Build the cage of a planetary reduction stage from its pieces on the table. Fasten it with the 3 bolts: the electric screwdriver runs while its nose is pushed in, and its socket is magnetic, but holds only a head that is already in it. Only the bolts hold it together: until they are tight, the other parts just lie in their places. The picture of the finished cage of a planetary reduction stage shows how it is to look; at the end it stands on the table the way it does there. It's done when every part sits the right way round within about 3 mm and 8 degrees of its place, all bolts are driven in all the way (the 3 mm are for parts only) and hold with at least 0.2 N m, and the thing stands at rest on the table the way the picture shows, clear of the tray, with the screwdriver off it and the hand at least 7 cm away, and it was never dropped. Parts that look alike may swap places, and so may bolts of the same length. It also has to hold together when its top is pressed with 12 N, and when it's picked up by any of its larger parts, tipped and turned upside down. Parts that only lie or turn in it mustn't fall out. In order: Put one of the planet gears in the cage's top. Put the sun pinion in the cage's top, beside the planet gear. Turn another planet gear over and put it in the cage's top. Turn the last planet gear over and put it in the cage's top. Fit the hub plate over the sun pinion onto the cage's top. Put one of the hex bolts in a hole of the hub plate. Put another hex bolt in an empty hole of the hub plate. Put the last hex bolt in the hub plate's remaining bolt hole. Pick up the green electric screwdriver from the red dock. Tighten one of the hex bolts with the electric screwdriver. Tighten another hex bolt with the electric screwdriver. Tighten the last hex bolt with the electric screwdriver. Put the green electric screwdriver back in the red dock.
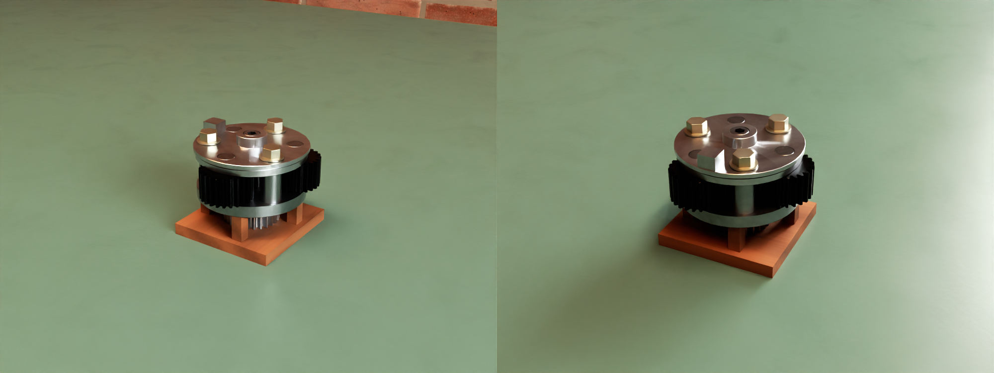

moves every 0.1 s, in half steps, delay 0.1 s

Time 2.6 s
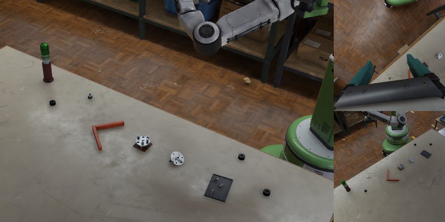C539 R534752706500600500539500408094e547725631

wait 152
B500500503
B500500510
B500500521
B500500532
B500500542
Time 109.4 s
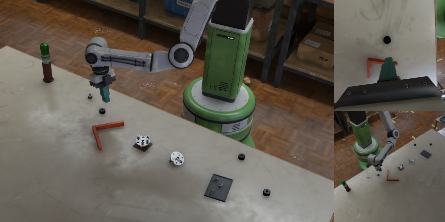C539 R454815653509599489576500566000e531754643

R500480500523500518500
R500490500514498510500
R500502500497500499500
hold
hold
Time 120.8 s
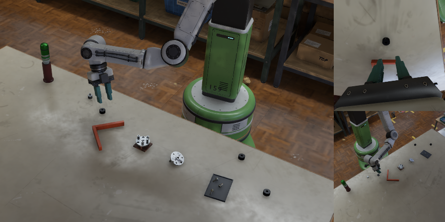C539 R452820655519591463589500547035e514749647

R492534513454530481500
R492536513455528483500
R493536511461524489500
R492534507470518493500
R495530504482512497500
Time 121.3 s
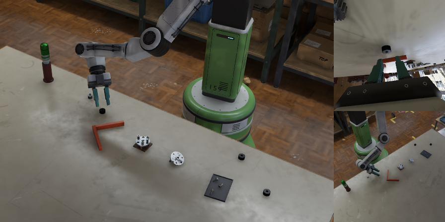C539 R450830658518564425597500523035e500748664

R499524504491506499500
R503516501
R501508502
R498504501
hold
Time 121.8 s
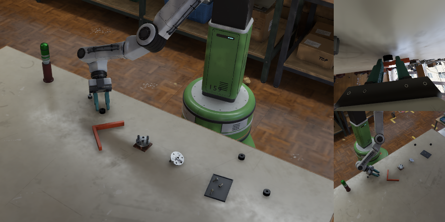C539 R449833659516561422598500520035e498749669

R500500500
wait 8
R500498500500500500465
hold
hold
hold
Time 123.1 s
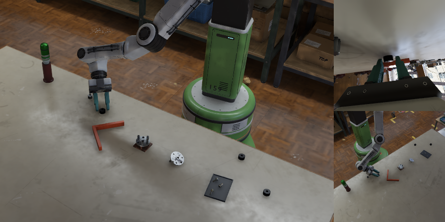C539 R449834658516561422598500520028e498749668

hold
hold
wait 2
R500498500503500501500
R500494500507500502500
R500492500516500503500e515496462
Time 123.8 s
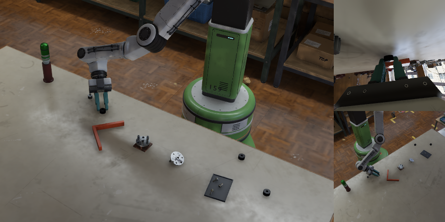C539 R449833659515563424598500520025e499749667

R500490500527500504500
R499492498538500507500
R501496497549500509500
R501498496554500510500
R501498496556500511500e572506441
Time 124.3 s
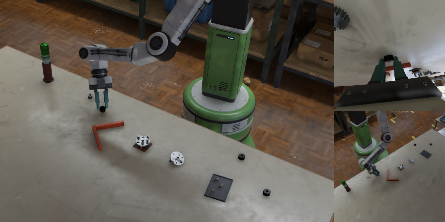C539 R449832658510587451598500520025e512750650

R501500497556500511500
R501500497556500511500
R499502498556500511500
R497502499558500511500
R499504498558500511500
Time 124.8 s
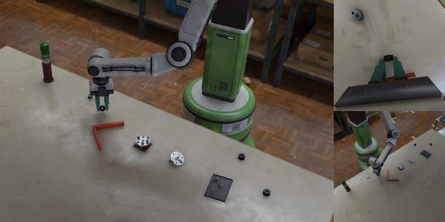C539 R449832658500600500598500520025e528753643

R499506498556500511500e531512499
R500506500554500512500
R500506500556500511500
R500506500552498511500
R500506500543498509500
